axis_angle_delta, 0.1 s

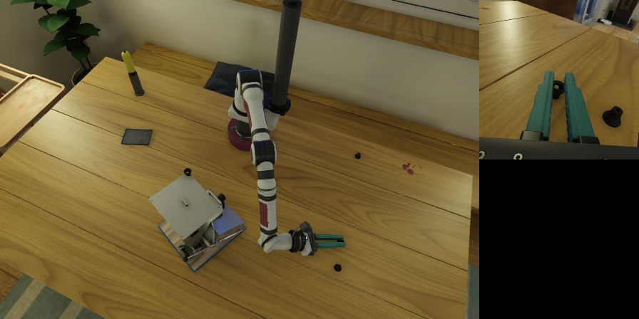R 305 459 31, -47 85 -22, 86 50 9, 13. Camera 768 315 1054, -51 -23 -83, -41 91 -1

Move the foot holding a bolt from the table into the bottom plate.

position: 0.0 0.0 0.4
